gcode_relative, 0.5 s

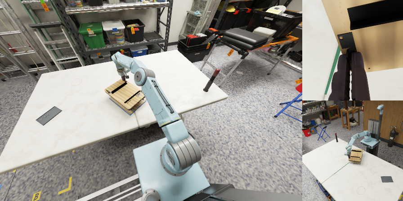R 764 150 112, 3 2 -100, -51 86 0, 4. Base. Camera 11 159 699, 59 -21 -78, -34 -94 0

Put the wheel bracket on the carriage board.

G91 G1 X-0.4 Y0.3 Z-1.7 A0.0 B0.0 C0.0 S0.0
